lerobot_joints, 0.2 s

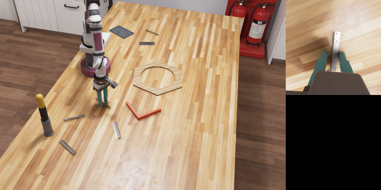R joints 62 35 128 -5 20 139, 142 -273 18, 0 0 -100, 44 90 0, 26. Camera 603 -1361 1107, -17 73 -66, 97 25 2
{"j1.pos": 62.5, "j2.pos": 34.8, "j3.pos": 127.8, "j4.pos": -4.8, "j5.pos": 20.0, "j6.pos": 138.8, "grip.pos": 32}

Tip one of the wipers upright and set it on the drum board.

{"j1.pos": 62.7, "j2.pos": 34.8, "j3.pos": 127.8, "j4.pos": -4.8, "j5.pos": 20.0, "j6.pos": 138.6, "grip.pos": 0}
